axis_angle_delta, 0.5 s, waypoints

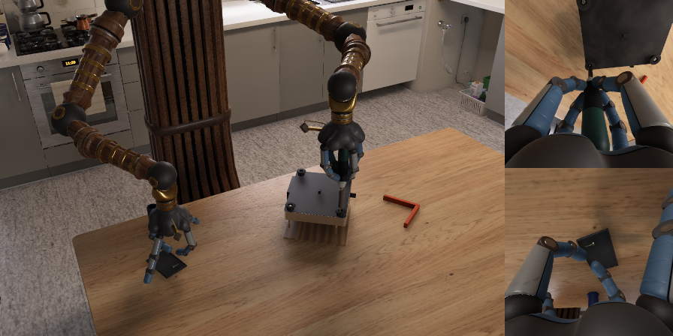R 649 -332 817, -1 0 -100, -76 -65 0, 16, tips 0 -18 163, 146 0 158, 0 18 163, -146 0 158. L 805 165 1035, 1 3 -100, -100 2 -1, 23, tips 0 22 177, 15 -4 177, -7 -21 177, -28 7 177. Base. Camera 1850 -609 1832, -78 36 -51, 44 90 -4

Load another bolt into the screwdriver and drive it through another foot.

right position: 0.0 0.0 0.0; gripper: 1.6; index: 0.0 0.0 0.0; middle: 0.0 0.0 0.0; ring: 0.0 0.0 0.0
left position: 0.1 0.1 0.1; gripper: 0.8; thumb: 0.5 -2.1 -1.3; index: -2.2 0.6 -1.4; middle: -0.1 3.7 -2.7; ring: 4.0 -1.0 -2.9
base: 0.0 0.0 0.0
